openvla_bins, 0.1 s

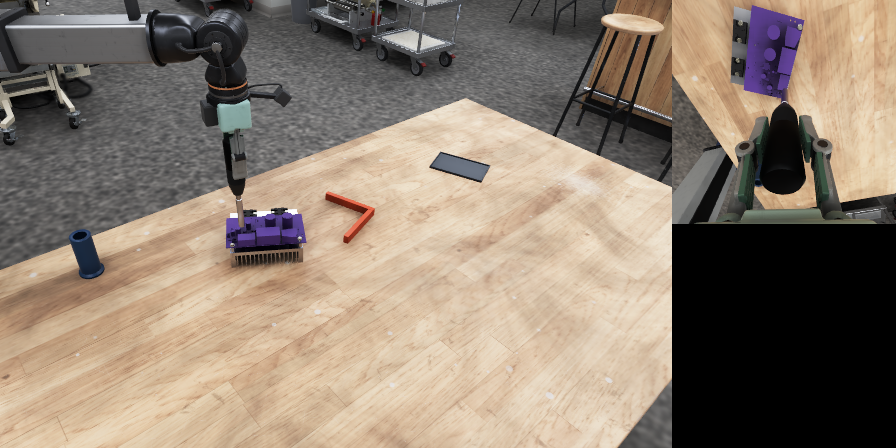R -182 -108 919, -3 79 62, 42 57 -71, 33. Base. Camera 723, 4 -79 -61

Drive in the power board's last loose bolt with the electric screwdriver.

143 127 129 128 128 128 41 128 128 128
